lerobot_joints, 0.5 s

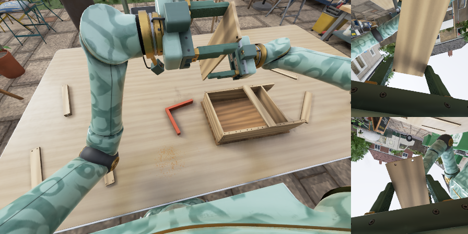R joints 86 68 -81 101 -22 67 34, 504 -182 235, 0 100 0, -87 0 -49, 66. L joints 57 -11 -29 112 -136 81 109, 439 -160 350, -1 -100 0, 87 -1 50, 66. Torso joints 200. Base. Head -12 57. Camera 198 -15 459, 53 -11 -84, -21 -98 0
{"right_j1.pos": 85.6, "right_j2.pos": 68.3, "right_j3.pos": -80.5, "right_j4.pos": 101.2, "right_j5.pos": -22.4, "right_j6.pos": 66.9, "right_j7.pos": 34.2, "right_grip.pos": 60, "left_j1.pos": 56.7, "left_j2.pos": -11.4, "left_j3.pos": -29.4, "left_j4.pos": 112.4, "left_j5.pos": -136.0, "left_j6.pos": 81.1, "left_j7.pos": 108.7, "left_grip.pos": 60, "t1.pos": 200.4, "forward.pos": 0.0, "left.pos": 0.0, "turn_left.pos": 0.0, "pan.pos": -12.0, "tilt.pos": 56.9}

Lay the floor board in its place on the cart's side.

{"right_j1.pos": 85.6, "right_j2.pos": 68.3, "right_j3.pos": -80.5, "right_j4.pos": 100.8, "right_j5.pos": -22.7, "right_j6.pos": 67.8, "right_j7.pos": 33.9, "right_grip.pos": 51, "left_j1.pos": 56.7, "left_j2.pos": -10.7, "left_j3.pos": -28.9, "left_j4.pos": 112.9, "left_j5.pos": -135.4, "left_j6.pos": 81.3, "left_j7.pos": 108.2, "left_grip.pos": 81, "t1.pos": 200.5, "forward.pos": 0.0, "left.pos": 0.0, "turn_left.pos": 0.0, "pan.pos": -12.0, "tilt.pos": 56.9}
